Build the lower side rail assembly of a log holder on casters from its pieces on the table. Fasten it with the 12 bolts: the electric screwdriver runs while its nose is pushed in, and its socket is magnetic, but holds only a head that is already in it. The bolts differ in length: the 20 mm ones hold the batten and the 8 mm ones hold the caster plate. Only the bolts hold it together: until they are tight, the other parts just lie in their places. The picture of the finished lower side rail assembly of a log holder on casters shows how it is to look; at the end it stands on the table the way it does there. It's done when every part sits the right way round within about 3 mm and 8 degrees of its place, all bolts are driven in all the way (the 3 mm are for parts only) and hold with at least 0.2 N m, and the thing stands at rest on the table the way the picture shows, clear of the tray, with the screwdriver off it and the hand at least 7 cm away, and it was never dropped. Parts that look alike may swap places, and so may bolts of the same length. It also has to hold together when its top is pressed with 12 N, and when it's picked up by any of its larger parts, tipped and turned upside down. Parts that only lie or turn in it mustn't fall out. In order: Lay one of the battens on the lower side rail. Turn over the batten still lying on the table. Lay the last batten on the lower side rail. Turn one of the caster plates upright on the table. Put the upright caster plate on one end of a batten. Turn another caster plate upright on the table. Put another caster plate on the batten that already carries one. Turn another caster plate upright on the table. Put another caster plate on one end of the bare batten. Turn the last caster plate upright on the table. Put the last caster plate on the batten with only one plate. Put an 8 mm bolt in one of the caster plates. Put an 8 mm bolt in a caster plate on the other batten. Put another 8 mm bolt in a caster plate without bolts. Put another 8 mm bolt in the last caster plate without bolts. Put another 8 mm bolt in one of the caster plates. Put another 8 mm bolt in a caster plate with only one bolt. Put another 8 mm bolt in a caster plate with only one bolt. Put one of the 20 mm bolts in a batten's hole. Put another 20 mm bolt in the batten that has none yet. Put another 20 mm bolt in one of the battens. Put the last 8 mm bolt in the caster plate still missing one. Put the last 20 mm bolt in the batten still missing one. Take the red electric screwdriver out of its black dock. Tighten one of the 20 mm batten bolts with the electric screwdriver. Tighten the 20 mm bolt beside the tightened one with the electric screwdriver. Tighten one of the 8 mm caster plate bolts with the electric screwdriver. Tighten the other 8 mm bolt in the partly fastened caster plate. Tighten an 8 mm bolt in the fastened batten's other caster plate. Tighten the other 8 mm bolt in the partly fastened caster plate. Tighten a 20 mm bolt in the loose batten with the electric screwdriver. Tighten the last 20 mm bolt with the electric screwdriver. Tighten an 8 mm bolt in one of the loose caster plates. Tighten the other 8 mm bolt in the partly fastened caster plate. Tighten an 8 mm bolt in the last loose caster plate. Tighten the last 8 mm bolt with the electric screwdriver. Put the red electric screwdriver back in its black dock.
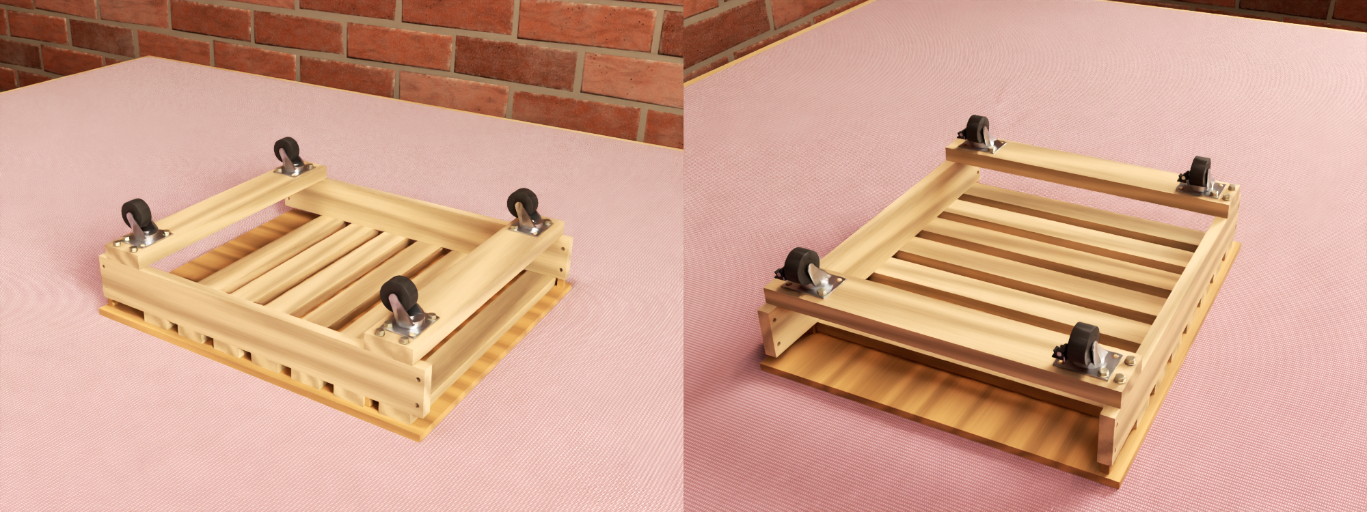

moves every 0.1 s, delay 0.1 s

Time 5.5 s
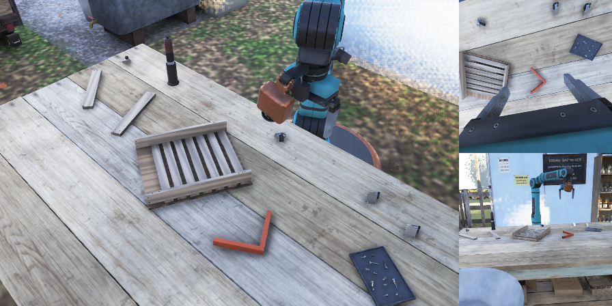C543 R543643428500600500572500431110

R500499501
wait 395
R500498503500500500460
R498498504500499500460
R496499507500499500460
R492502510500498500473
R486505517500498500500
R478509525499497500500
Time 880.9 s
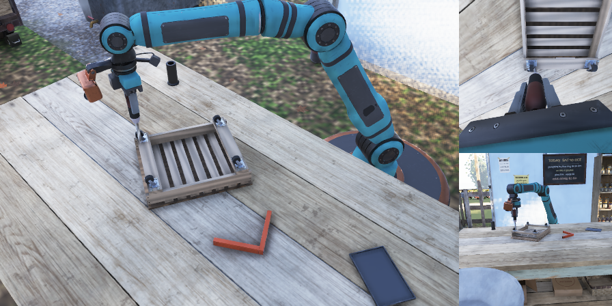C543 R430674485500600499551500414030

hold
hold
hold
hold
hold
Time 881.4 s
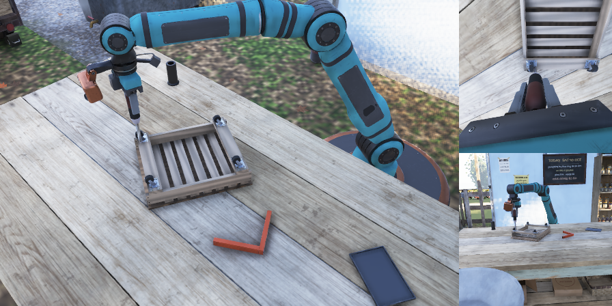C543 R430674485500600499551500414030

hold
hold
hold
hold
R501498500
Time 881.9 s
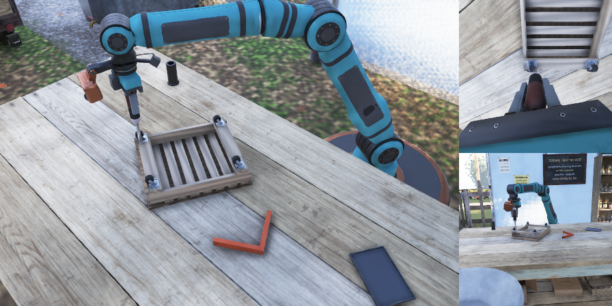C543 R430674485500600499551500414030

R501501500
R501503500
R501506500
hold
hold
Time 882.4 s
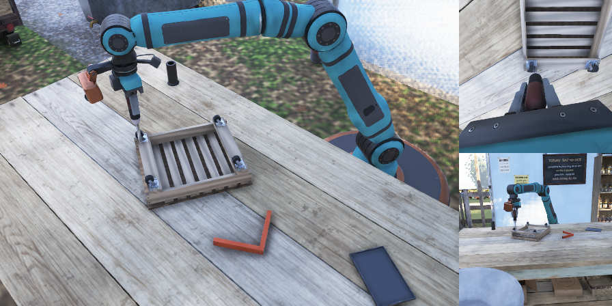C543 R430675485500600499551500414030

hold
hold
R501503500
hold
R501503500
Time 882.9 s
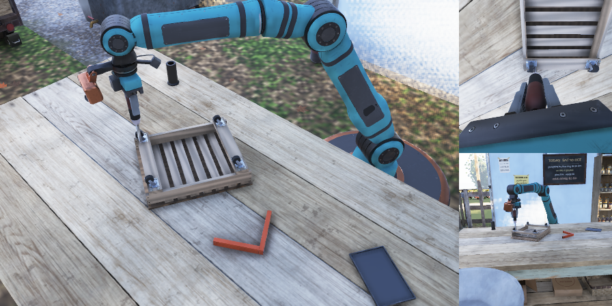C543 R430675485500600499551500414030

hold
R501503500
hold
R501503500
hold
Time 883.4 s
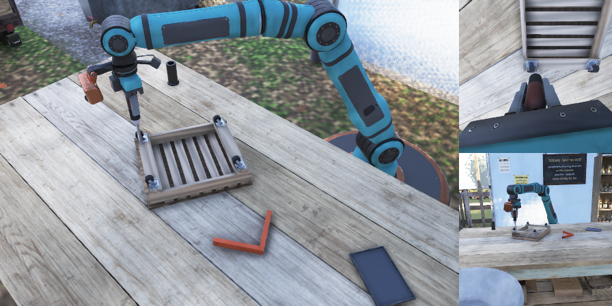C543 R430675485500600499551500414030

R501503500
hold
R501503500
hold
R501503500
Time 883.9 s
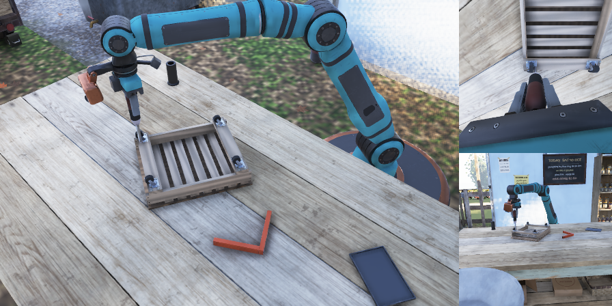C543 R430676485500600499551500414030

hold
R501503500
hold
R501504500
R501503500
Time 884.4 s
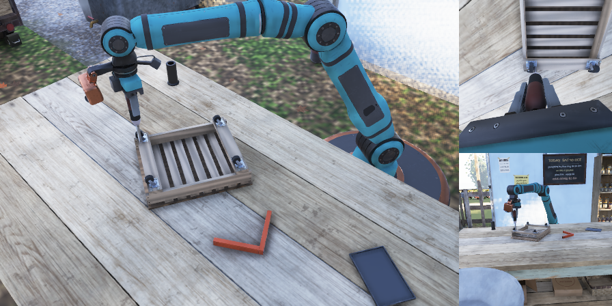C543 R430676485500600499551500414030

R501503500
hold
hold
R501503500
hold
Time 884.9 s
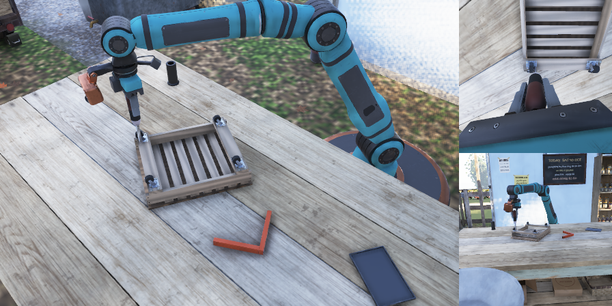C543 R430676485500600499551500414030

R501504500
hold
hold
hold
hold
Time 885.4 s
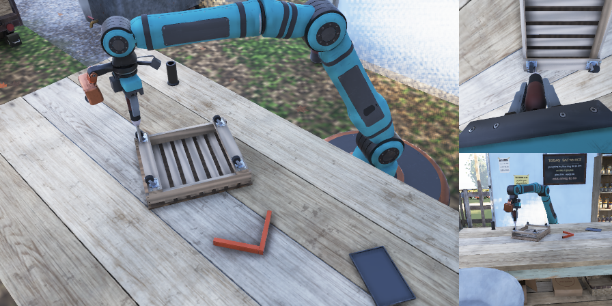C543 R430676485500600499551500414030

hold
hold
hold
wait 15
R501503500
R501501500
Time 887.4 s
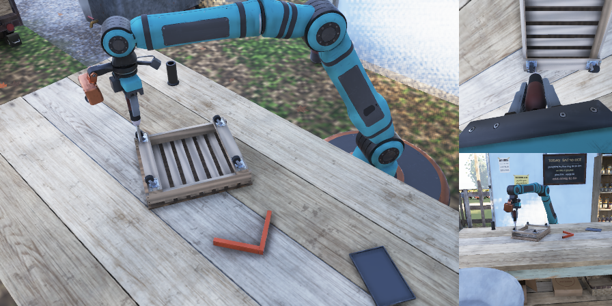C543 R430676485500600499551500414030

R501498500
R501492500
R501486500
R502474501
R503464505
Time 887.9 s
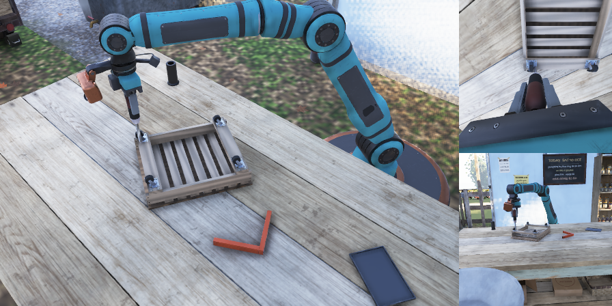C543 R430672485500600499551499414030

R504470516
R503486525
R502501523
R502509514
R502511505
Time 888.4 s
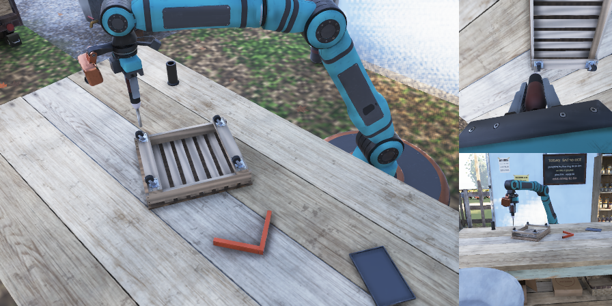C543 R431667493500600499551499414030

R502510501
R502506500
R502504500
R502502500
R501501499
